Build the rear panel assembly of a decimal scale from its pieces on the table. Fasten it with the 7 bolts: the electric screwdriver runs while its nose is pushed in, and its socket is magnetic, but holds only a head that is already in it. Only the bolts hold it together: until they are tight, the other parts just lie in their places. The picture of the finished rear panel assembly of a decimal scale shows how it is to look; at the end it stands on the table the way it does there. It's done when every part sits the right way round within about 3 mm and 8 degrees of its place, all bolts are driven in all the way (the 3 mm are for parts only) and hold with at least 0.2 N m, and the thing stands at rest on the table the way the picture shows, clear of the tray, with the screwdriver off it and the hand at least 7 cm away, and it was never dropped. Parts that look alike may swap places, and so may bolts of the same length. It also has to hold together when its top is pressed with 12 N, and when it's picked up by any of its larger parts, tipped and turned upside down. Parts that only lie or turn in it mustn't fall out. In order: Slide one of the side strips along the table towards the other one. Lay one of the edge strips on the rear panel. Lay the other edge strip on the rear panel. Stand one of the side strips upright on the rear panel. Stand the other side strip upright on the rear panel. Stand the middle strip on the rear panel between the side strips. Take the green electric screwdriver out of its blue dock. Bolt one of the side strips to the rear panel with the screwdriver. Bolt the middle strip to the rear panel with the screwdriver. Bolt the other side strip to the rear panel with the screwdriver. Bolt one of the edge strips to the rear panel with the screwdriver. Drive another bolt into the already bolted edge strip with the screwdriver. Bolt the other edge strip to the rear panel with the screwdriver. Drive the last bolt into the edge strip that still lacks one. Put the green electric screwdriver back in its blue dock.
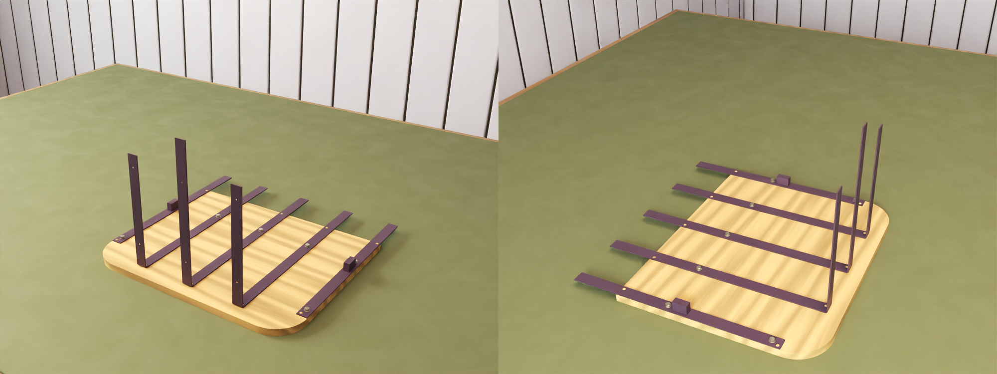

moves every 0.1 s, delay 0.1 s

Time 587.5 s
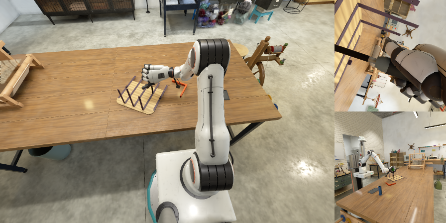C558 R462661429435527571425487436000t592636612i531563610m507559596r483561586l459564574e532567336

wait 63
R500499499
R500500499
R500502500
R500503501
R500503501
R500504500
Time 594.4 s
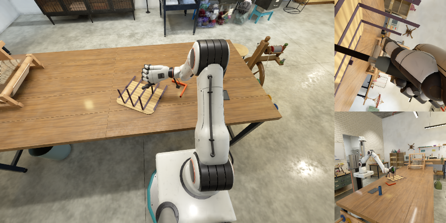C558 R462662429435529570425486436000t592636612i531563610m507559596r483561586l459564574e531568337

R500504499501501500500
hold
R499502499
hold
hold
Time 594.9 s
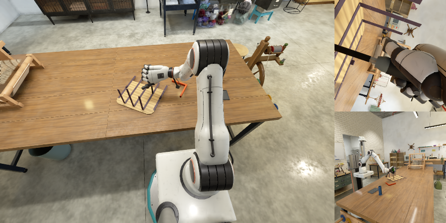C558 R462663430436530571424487437000t592636612i531563610m507559596r483561586l459564574e531568337

Ri500500496
hold
R501503498
Ri500500495
hold
